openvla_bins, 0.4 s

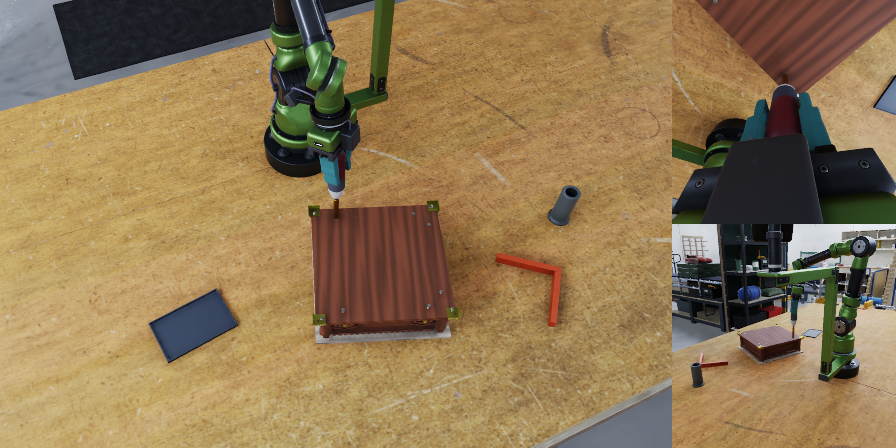R 3 -100 1134, 8 63 77, -48 70 -52, 33. Camera 1097, 1 -58 -81

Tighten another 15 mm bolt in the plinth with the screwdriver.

128 128 128 128 128 128 67
